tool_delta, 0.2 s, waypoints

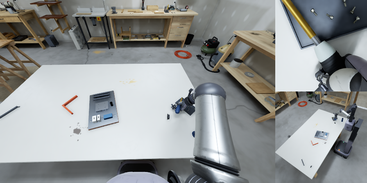R 277 639 405, -80 44 40, 29 88 -38, 0, tips 14 56 98, 17 60 104, 4 32 102, -10 46 101. Base. Head 0 50. Camera 1438, 0 76 65, 100 0 0

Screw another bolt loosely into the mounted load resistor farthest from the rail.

R499500501500499500500t503513491i499493499m500496498r500499500 B500500500
